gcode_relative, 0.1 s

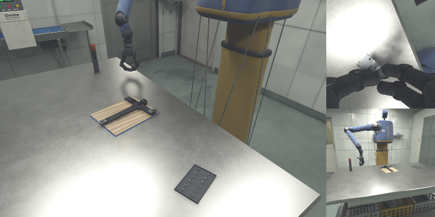R 406 -555 36, -1 0 -100, -87 50 1, 0, tips 0 -12 159, 15 11 161, -15 5 158. Base. Camera 1068 824 669, -48 -69 -54, -82 57 0

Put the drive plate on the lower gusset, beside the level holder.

G91 G1 X3.3 Y8.5 Z6.5 A0.2 B0.1 C2.4 S0.0
